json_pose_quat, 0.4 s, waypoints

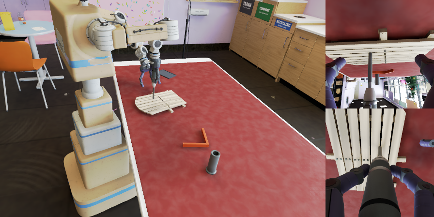R 361 -116 152, 1 -1 -100, 0 100 -1, 26, tips 0 -21 145, 0 21 146. L 395 -16 71, -3 -71 -70, 100 -5 1, 109, tips 0 63 146, 0 -62 146. Base. Camera -244 -1176 758, 45 70 -56, 86 -51 6
{"right": {"position": [0.361, -0.116, 0.152], "rotation": [0.006, -0.001, 1.000, -0.004], "gripper": 0.026, "thumb": [0.000, -0.021, 0.145], "index": [0.000, 0.021, 0.146]}, "left": {"position": [0.395, -0.016, 0.071], "rotation": [0.269, 0.668, 0.635, -0.279], "gripper": 0.109, "thumb": [0.000, 0.063, 0.146], "index": [0.000, -0.062, 0.146]}, "base": [0.000, 0.000, 0.000]}

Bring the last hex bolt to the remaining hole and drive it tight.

{"right": {"position": [0.361, -0.115, 0.165], "rotation": [0.007, -0.001, 1.000, -0.004], "gripper": 0.011, "thumb": [0.000, 0.004, 0.133], "index": [0.000, -0.016, 0.127]}, "left": {"position": [0.395, -0.016, 0.073], "rotation": [0.272, 0.668, 0.634, -0.278], "gripper": 0.110, "thumb": [0.000, 0.064, 0.146], "index": [0.000, -0.063, 0.146]}}
